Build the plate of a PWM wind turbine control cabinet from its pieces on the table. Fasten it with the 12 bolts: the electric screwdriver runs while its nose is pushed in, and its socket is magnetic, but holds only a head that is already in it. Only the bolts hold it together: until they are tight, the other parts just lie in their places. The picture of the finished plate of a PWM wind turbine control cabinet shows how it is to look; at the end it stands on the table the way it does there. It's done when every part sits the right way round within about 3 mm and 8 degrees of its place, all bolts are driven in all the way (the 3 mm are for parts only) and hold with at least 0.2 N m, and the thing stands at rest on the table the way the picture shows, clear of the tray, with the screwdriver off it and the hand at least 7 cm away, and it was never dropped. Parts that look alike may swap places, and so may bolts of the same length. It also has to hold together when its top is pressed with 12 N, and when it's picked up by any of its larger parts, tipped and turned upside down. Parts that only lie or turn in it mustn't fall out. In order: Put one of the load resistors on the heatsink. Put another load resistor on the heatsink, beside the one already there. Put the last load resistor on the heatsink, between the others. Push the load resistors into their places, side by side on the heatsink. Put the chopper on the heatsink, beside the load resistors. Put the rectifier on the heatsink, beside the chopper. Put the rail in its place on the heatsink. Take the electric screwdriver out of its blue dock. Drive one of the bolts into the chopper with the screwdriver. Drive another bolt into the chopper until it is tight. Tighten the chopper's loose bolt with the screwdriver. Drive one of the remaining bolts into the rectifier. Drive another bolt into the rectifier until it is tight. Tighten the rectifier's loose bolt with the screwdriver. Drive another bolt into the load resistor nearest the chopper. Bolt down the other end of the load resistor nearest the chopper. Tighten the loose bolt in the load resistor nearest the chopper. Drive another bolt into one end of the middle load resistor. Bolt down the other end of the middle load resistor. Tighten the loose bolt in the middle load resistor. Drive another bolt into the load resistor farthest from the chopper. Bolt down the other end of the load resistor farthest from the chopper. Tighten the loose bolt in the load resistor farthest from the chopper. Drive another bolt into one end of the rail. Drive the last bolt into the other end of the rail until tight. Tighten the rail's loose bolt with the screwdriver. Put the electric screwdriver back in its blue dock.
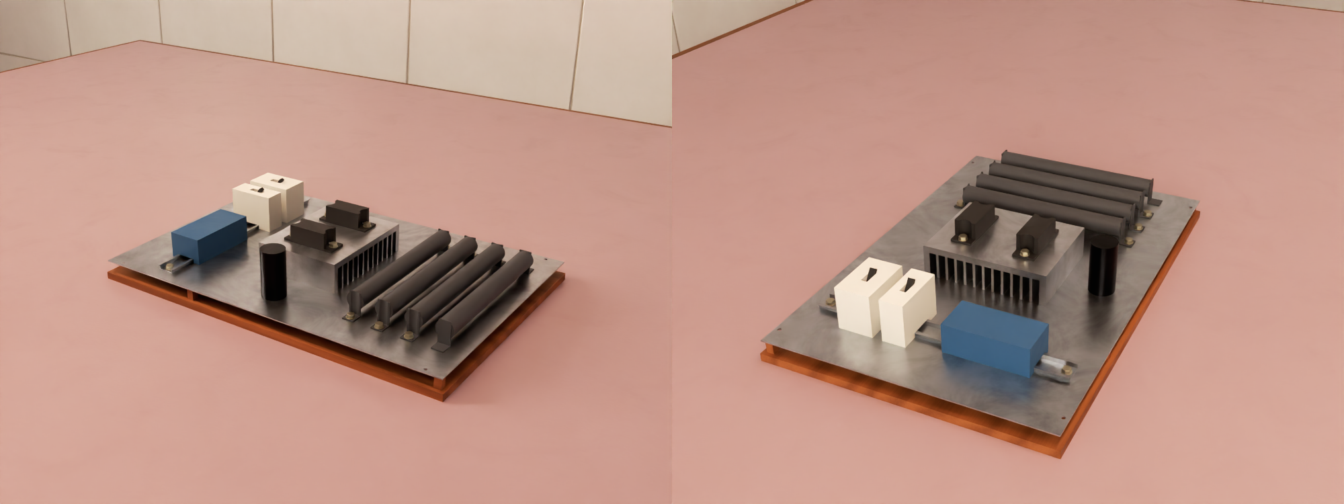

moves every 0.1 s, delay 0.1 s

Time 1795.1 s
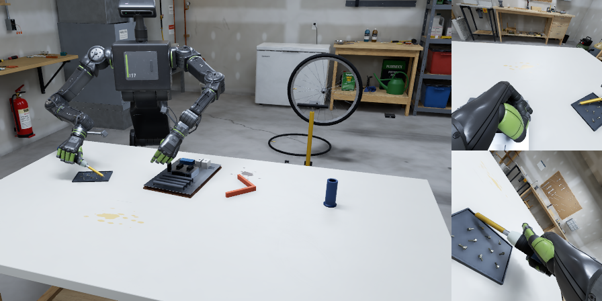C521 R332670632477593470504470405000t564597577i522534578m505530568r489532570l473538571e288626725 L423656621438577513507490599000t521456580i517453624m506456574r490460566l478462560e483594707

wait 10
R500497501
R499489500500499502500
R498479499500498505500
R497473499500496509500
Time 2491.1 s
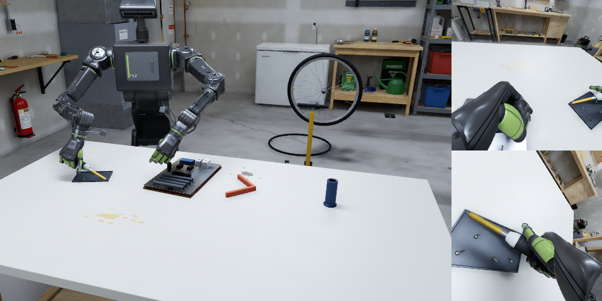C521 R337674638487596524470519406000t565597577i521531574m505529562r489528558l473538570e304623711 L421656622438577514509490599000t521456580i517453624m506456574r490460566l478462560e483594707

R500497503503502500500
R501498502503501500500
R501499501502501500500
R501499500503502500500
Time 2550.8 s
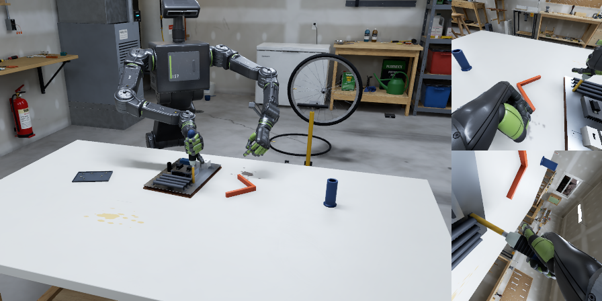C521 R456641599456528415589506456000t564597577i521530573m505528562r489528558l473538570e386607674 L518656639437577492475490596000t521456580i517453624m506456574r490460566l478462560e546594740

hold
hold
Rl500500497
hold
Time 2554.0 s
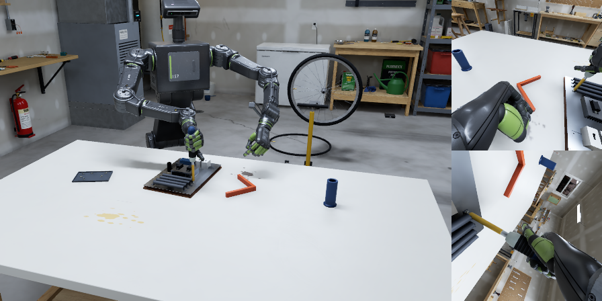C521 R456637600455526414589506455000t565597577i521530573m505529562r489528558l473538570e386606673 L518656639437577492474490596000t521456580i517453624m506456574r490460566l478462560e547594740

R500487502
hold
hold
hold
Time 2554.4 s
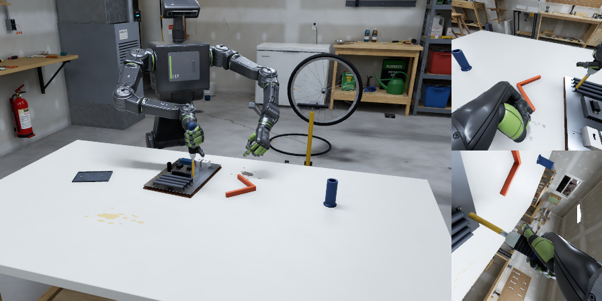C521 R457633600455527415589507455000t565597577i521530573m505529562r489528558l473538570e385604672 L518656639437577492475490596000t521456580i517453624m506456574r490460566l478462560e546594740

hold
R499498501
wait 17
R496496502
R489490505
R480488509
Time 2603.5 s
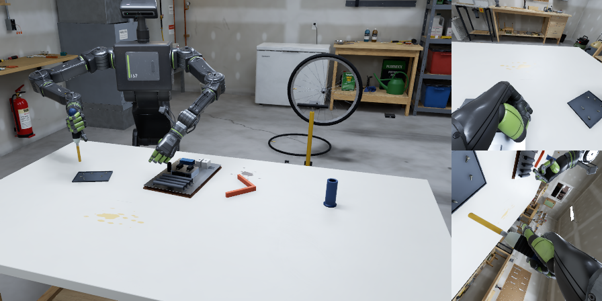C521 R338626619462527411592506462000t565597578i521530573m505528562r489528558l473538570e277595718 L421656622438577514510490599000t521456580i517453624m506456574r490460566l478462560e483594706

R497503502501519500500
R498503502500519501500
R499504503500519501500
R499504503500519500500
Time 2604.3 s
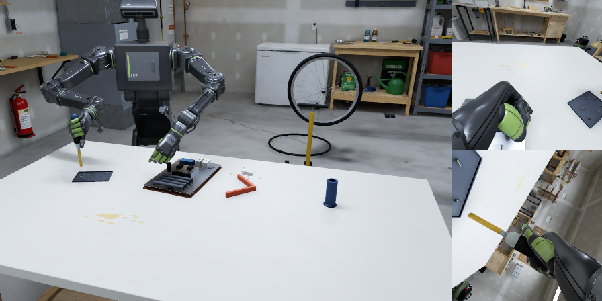C521 R334630622420526446558506419000t565597578i521530573m505528562r489528558l473537570e294604707 L421656622438577514510490599000t521456580i517453624m506456574r490460566l478462560e483594707

R500503504501519500500
R500503504501518500500
R500503504500518500500
R500503504500519500500
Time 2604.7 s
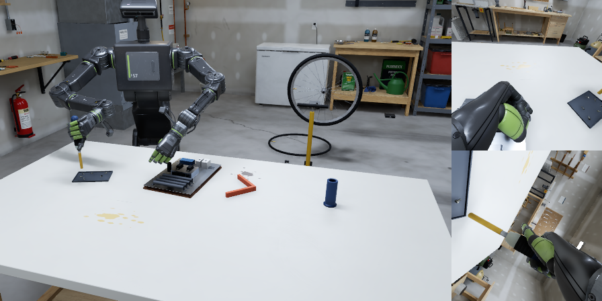C521 R334632624408526470533507406000t565597578i521530573m505528562r489528558l473537570e305608702 L421656622438577514510490599000t521456580i517453624m506456574r490460566l478462560e483594707

R501503504500519499500
R502503505500518499500
R502504504500518500500
R502505504500517500500
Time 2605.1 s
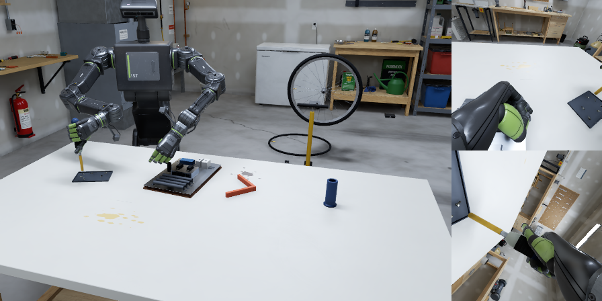C521 R334634627404527497505507400000t565597578i521530573m505528562r489528558l473537570e319610699 L421656622438577514510490599000t521456580i517453624m506456574r490460566l478462560e483594707

R503505504500515500500
R502505504500512500500
R501505503499508499500
R499502502499504499500
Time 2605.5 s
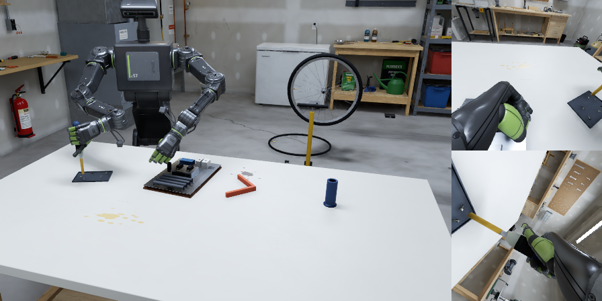C521 R335638629405526517484507402000t565597578i521530573m505529562r489528558l473537570e332610697 L421656622438577514510490599000t521456580i517453624m506456574r490460566l478462560e483594707

hold
hold
hold
hold
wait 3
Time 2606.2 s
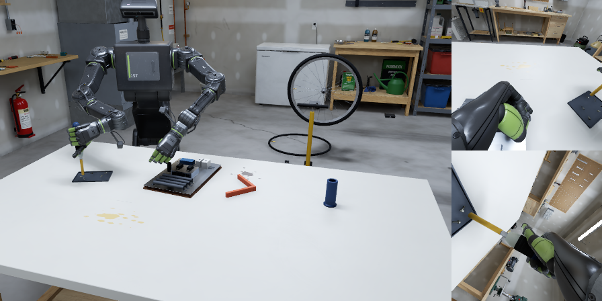C521 R335638629405526519482507402000t565597578i521530573m505529562r489528558l473537570e334610697 L421656622438577514510490599000t521456580i517453624m506456574r490460566l478462560e483594707

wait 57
R500501502
R499504502
R499506501
R499506501499500499500
R499505501
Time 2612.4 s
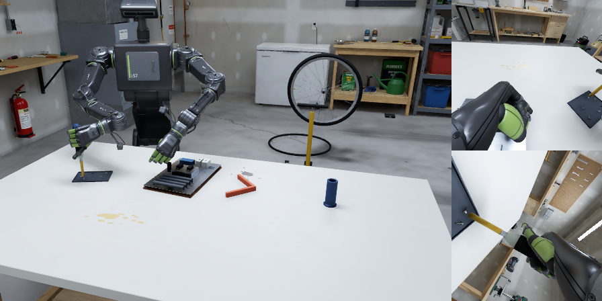C521 R335640629405526519482507402000t565597578i521530573m505529562r489528558l473537570e334611697 L421656622438577514510490599000t521456580i517453624m506456574r490460566l478462560e483594707

R499503502500500499500
R500501502
R500501502
R499501501
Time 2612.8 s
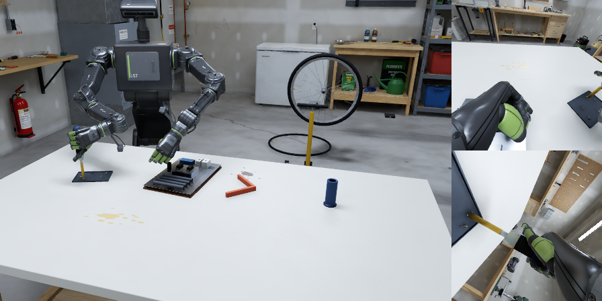C521 R335642629405527519482507402000t565597578i521530573m505529562r489528558l473537570e335611698 L421656622438577514510490599000t521456580i517453624m506456574r490460566l478462560e483594707

hold
hold
hold
hold
hold
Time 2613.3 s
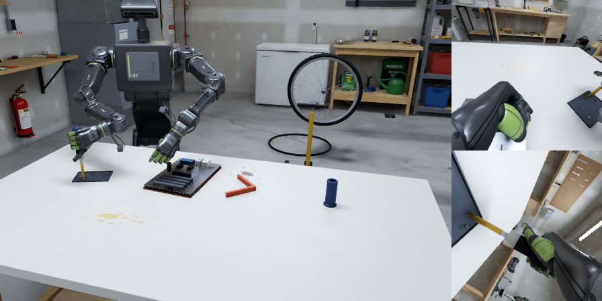C521 R335642629406527519482507402000t565597578i521530573m505528562r489528558l473537570e335612698 L421656622438577514510490599000t521456580i517453624m506456574r490460566l478462560e483594706

hold
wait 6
R501500501500498500500
R504500500500495500500
R506500499500491500500
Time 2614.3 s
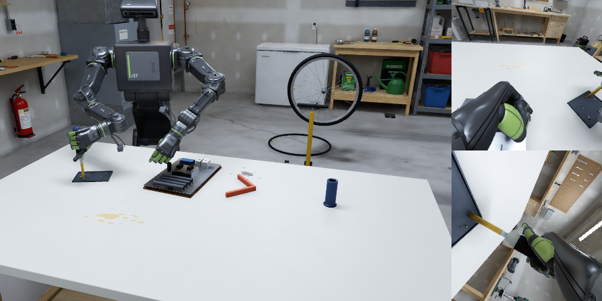C521 R335642629405527518483507402000t565597578i521530573m505528562r489528558l473537570e334612698 L421656622438577514510490599000t521456580i517453624m506456574r490460566l478462560e483594706

R509500497500488500500e490500500
R511500495500485500500
R513500494500483500500
R514500495500482500500
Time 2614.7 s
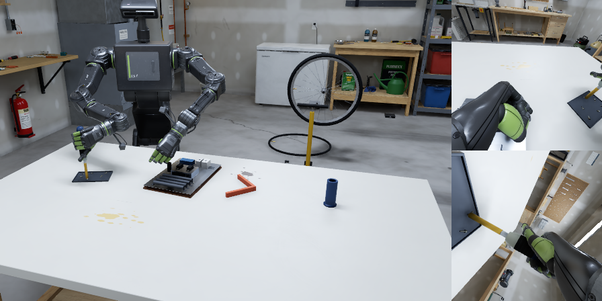C521 R339642627404527502500506400000t565597578i521530573m505528562r489528558l473537570e330612698 L421656622438577514510490599000t521456580i517453624m506456574r490460566l478462560e483594706

R514500495500482500500
R514499494500482500500
R515499494500482500500
R516499495500482500500
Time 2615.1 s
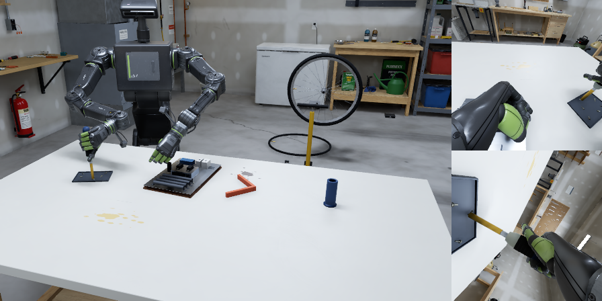C521 R346642622407527476527506404000t565597578i521530573m505529562r489528558l473537570e323613699 L421656622438577514510490599000t521456580i517453624m506456574r490460566l478462560e483594707

R517499495500482499500
R517499495500482499500
R516499494500483500500e490494500
R514499495499485500500
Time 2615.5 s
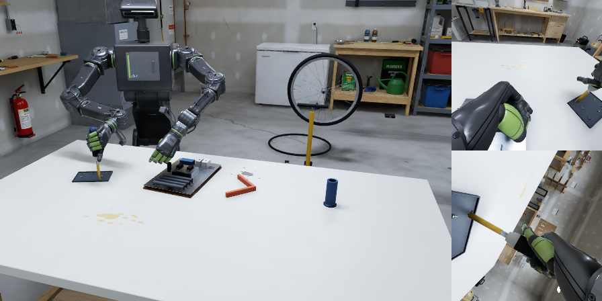C521 R353643619417527452552507415000t565597578i521530573m505529562r489528558l473537570e317612700 L421656622438577514510490599000t521456580i517453624m506456574r490460566l478462560e483594707

R512499497499488500500
R508499498500491500500
R504499499500494499500
R502499500
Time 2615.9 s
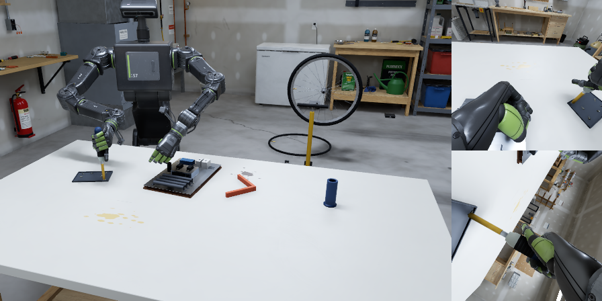C521 R359642616427527437566506426000t565597578i521530573m505529562r489528558l473537570e314610700 L421656622438577514510490599000t521456580i517453624m506456574r490460566l478462560e483594706

hold
R500499501500500500500
hold
hold
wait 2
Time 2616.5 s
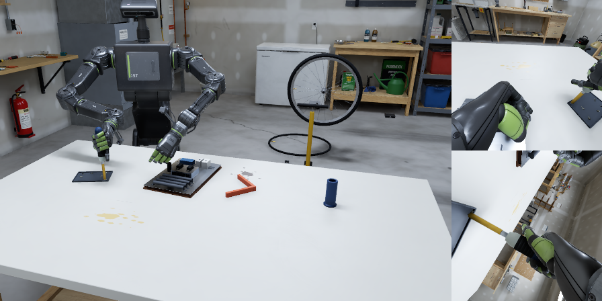C521 R360642616429527435568506427000t565597578i521530573m505529562r489528558l473537570e314610701 L421656622438577514510490599000t521456580i517453624m506456574r490460566l478462560e483594706

hold
hold
hold
hold
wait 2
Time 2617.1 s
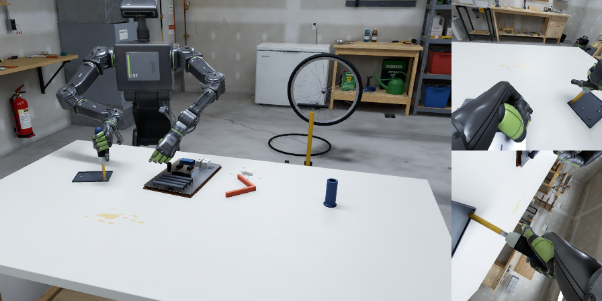C521 R360643616429527435568506427000t565597578i521530573m505529562r489528558l473537570e314610701 L421656622438577514510490599000t521456580i517453624m506456574r490460566l478462560e483594706

hold
hold
hold
hold
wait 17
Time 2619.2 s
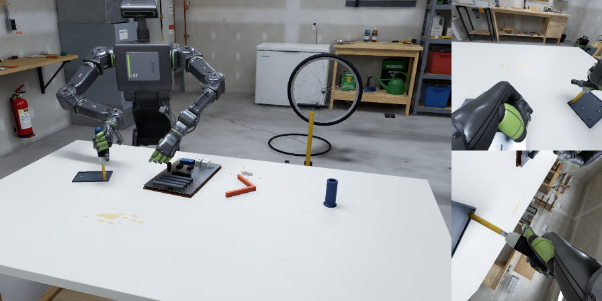C521 R360643616429527435568506427000t565597578i521530573m505529562r489528558l473537570e314610701 L421656622438577514510490599000t521456580i517453624m506456574r490460566l478462560e483594706

hold
hold
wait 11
R500498501500499500500
R502498498500493500500
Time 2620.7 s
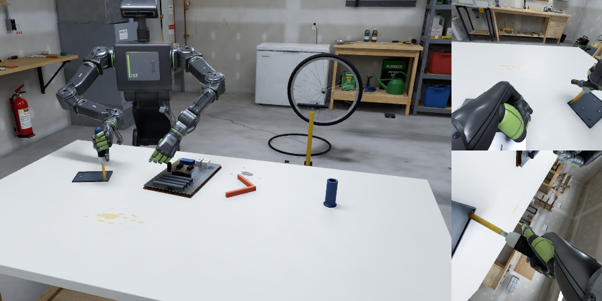C521 R360643616429527435568506427000t565597578i521530573m505529562r489528558l473537570e314610701 L421656622438577514510490599000t521456580i517453624m506456574r490460566l478462560e483594706

R504498495500488500500
R503498496500491500500
R501498498
R500498499
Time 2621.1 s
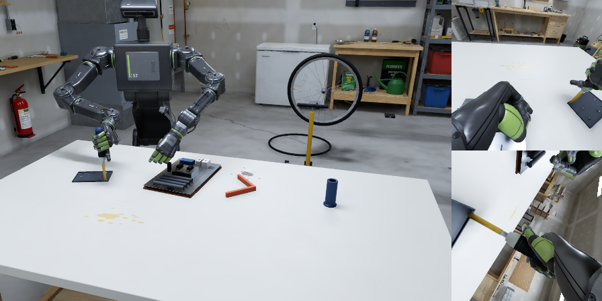C521 R361642614437527428576506436000t565597578i521530573m505529562r489528558l473537570e310609701 L421656622438577514510490599000t521456580i517453624m506456574r490460566l478462560e483594707

R500497499
hold
hold
hold
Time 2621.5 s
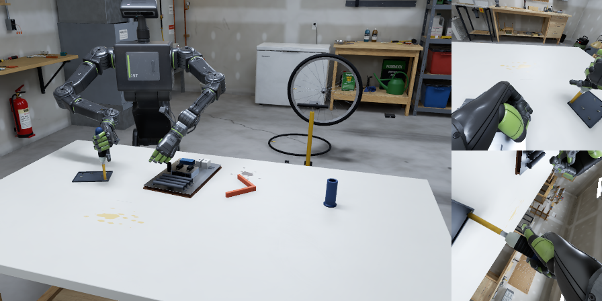C521 R362642613437528427577507436000t565597578i521530573m505528562r489528558l473537570e310609701 L421656622438577514510490599000t521456580i517453624m506456574r490460566l478462560e483594707

R500498501
hold
R500497501
R500496502
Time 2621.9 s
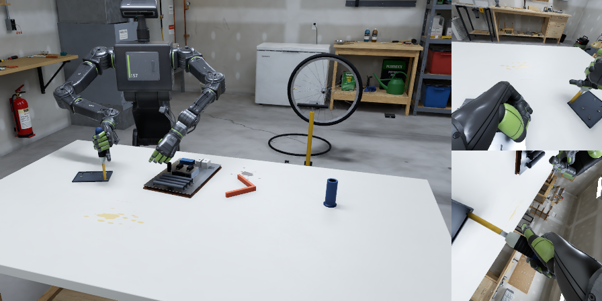C521 R362642613437527427577507436000t565597578i521530573m505529562r489528558l473537570e310609701 L421656622438577514510490599000t521456580i517453624m506456574r490460566l478462560e483594707

R499495502
R499494501
R499492501
R500491501
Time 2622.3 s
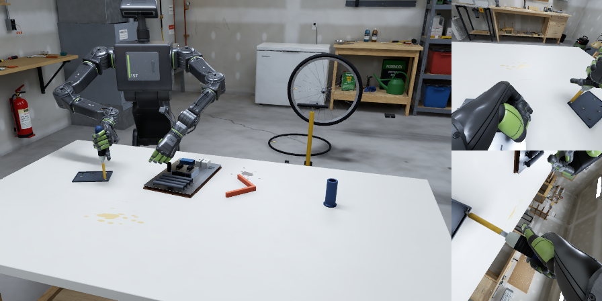C521 R362641613437527427577506436000t565597578i521530573m505529562r489528558l473537570e310609701 L421656622438577514510490599000t521456580i517453624m506456574r490460566l478462560e483594707

R500492501
R500494501
hold
hold
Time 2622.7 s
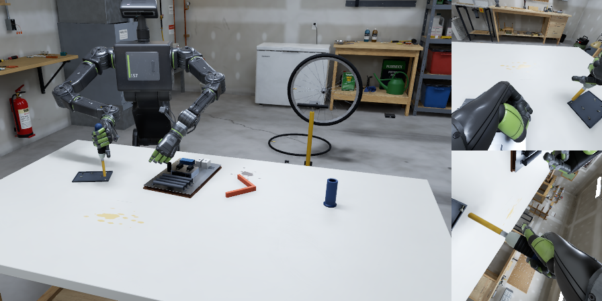C521 R362638613437527427577506436000t565597578i521530573m505529562r489528558l473537570e310608701 L421656622438577514510490599000t521456580i517453624m506456574r490460566l478462560e483594707

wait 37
R499499502
R494500503500501496500
R488501504499502491500
R483502505498503488500e485503508
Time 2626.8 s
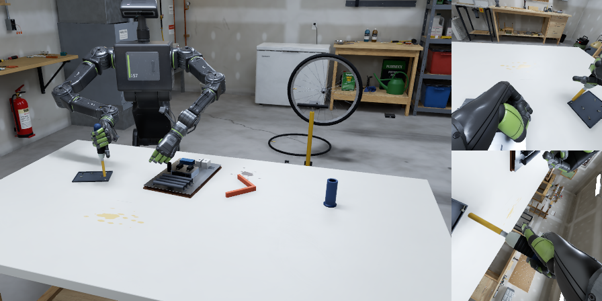C521 R360639614437529428576503435000t565597578i521530573m505529562r489528558l473537570e309608701 L421656622438577514510490599000t521456580i517453624m506456574r490460566l478462560e483594707

R481503506498503486500
R479506507498503484500
R479507507497504483500
R480509507497504483500
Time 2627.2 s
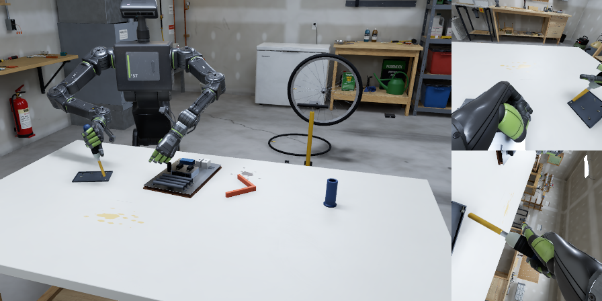C521 R352642616442540430572485432000t565597578i521530573m505529562r489528558l473537570e301610706 L421656622438577514510490599000t521456580i517453624m506456574r490460566l478462560e483594707

R481510507497504484500
R481511508498504484500
R482512508498504484500e488507514
R483513508497504484500
